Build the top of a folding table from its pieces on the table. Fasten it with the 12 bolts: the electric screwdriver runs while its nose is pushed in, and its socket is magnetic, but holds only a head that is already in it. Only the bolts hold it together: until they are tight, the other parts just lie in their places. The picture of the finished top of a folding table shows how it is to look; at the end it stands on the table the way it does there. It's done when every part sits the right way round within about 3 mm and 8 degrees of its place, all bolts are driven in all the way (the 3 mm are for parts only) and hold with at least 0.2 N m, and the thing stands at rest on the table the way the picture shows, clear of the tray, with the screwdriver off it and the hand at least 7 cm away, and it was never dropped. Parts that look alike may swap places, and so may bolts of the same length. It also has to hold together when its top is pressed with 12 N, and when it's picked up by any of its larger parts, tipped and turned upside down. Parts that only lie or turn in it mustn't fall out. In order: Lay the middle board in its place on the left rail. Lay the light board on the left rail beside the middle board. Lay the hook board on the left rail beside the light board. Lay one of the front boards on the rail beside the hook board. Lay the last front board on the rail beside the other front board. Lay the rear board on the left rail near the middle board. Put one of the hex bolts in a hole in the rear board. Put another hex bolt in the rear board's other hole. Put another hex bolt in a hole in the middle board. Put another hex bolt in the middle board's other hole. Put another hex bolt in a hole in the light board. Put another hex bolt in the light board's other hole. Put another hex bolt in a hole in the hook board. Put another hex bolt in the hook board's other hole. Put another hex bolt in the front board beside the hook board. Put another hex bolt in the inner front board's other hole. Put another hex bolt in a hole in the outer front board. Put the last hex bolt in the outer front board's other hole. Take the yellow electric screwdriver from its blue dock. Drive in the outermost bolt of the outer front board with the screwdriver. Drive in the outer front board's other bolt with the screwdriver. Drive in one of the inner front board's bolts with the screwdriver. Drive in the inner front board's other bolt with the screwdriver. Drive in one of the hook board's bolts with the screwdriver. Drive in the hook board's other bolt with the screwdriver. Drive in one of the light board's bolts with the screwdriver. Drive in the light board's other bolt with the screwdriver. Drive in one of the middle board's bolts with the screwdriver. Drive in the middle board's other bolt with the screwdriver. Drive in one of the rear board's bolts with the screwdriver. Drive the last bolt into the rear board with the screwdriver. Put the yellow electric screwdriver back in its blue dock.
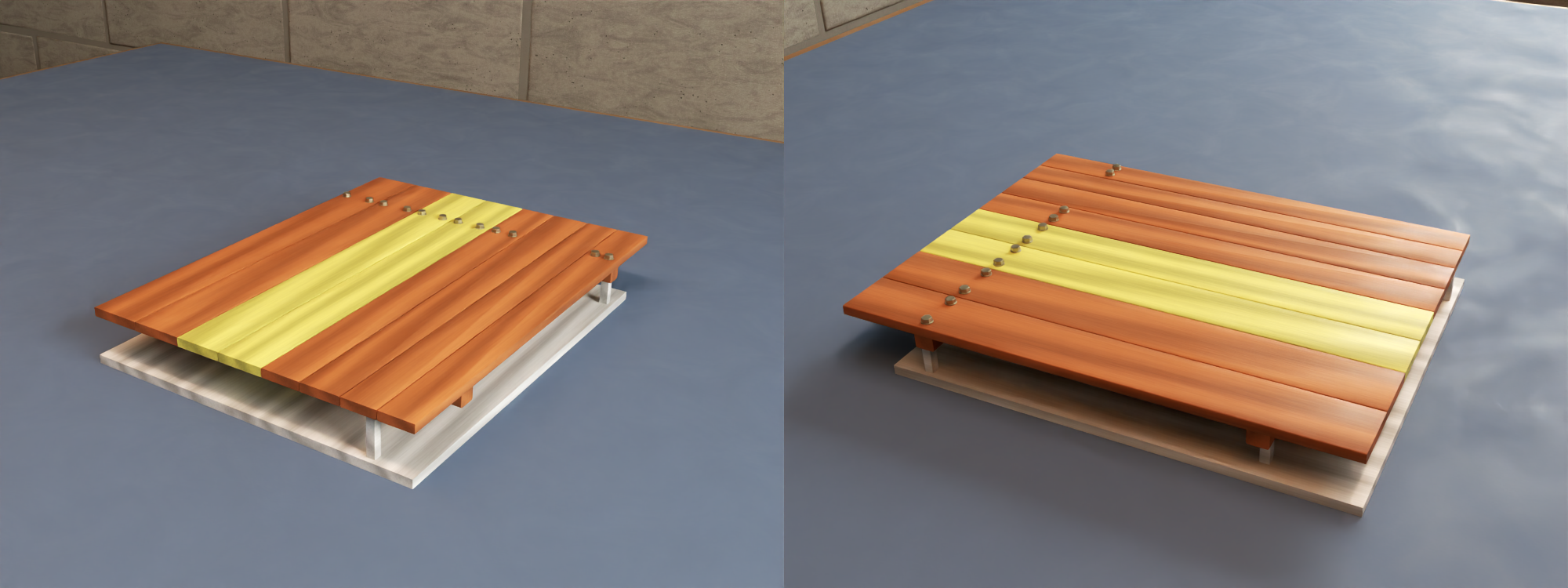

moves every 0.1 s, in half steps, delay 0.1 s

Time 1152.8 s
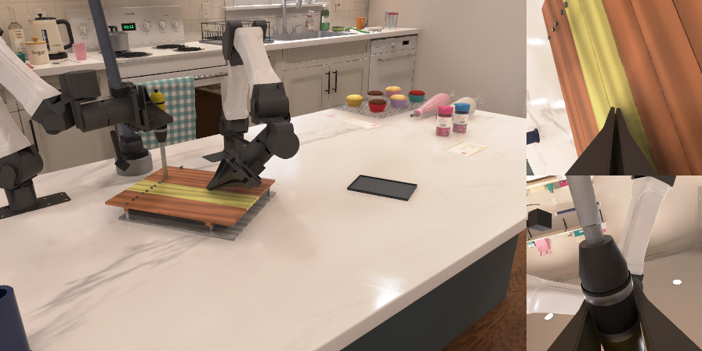C522 R446570505575499566434500575031 L467602481425561476551577537002

hold
R480582507
hold
R478582508
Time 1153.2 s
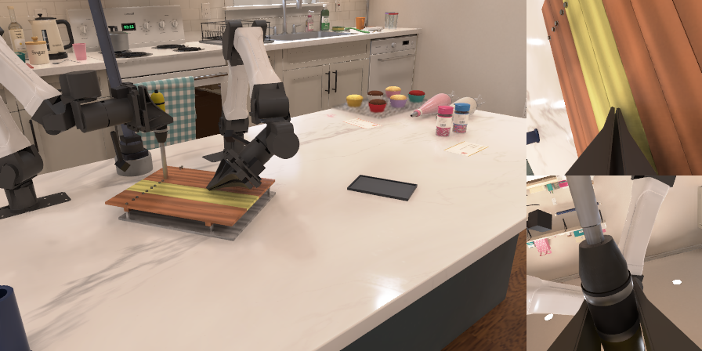C522 R446570505575499566434500575031 L467602481425561476551577537002

hold
hold
R478582508
hold
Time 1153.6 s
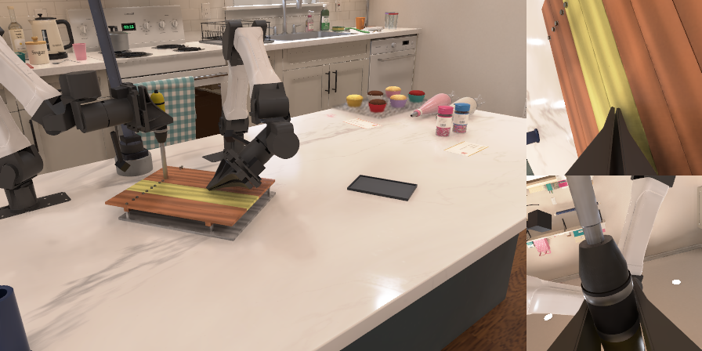C522 R446570505575499566434500575031 L467602481425561476551577537002

hold
R477584507
hold
R478584508
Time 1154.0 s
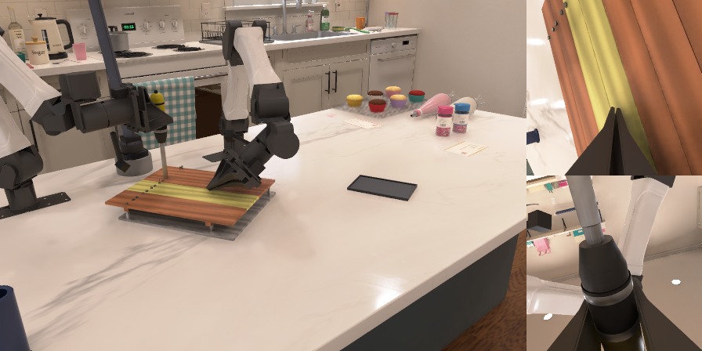C522 R446570505575499566434500575031 L467602481425561476551577537002

hold
R480584507
hold
hold
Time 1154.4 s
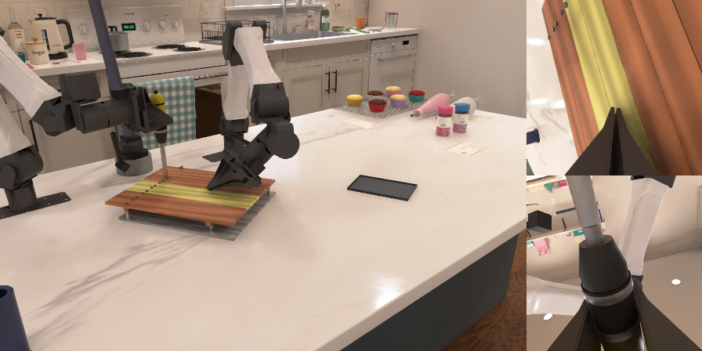C522 R446570505575499566434500575031 L467602481425561476551577537002

hold
hold
hold
hold
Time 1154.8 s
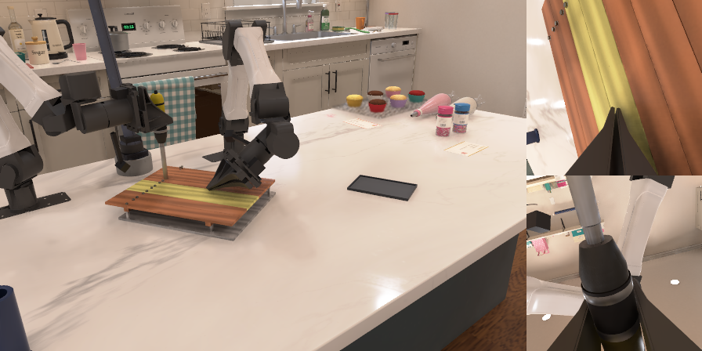C522 R446570505574499567433500574031 L467602481425561476551577537002

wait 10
R481580506510502536500
R483566504508502530500
R487550503505500525500
R494526502503500516500
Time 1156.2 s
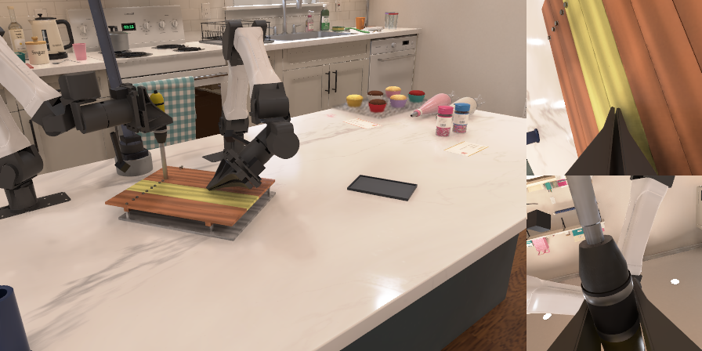C522 R446569505575498567433501575031 L467602481425561476551577537002

R501506502501500504500
R504484499498502494500
R509464498495502485500
R507448496493502480500
R509434498492500475500
